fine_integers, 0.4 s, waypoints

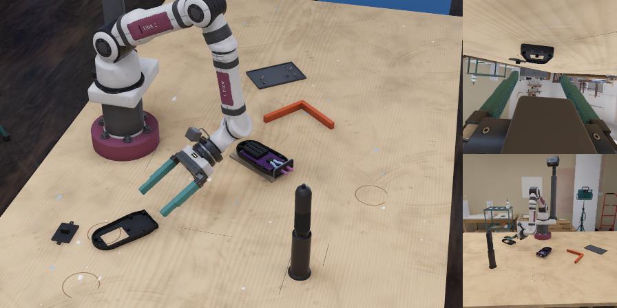R 179 -268 65, -58 -69 -44, 77 -64 -1, 80. Camera 686 -1460 1160, -21 77 -60, 96 26 -1
17887,-26814,6505,21225,10041,-13254,8000

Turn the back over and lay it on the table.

15536,-28289,4640,20628,9603,-13845,8000
